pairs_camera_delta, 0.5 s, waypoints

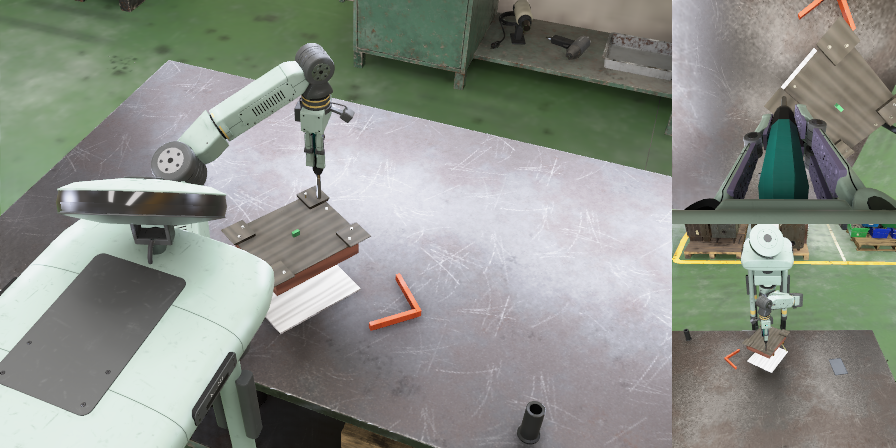R -43 -161 1798, 1 73 69, -24 67 -70, 27. Base. Camera 1448, -1 -73 -69

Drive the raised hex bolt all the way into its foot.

position x=+1 y=+1 z=-1 rotation rx=+0.3 ry=-0.1 rz=-0.4 grip=-27 | base forward=+0 left=+0 turn_left=+0.0
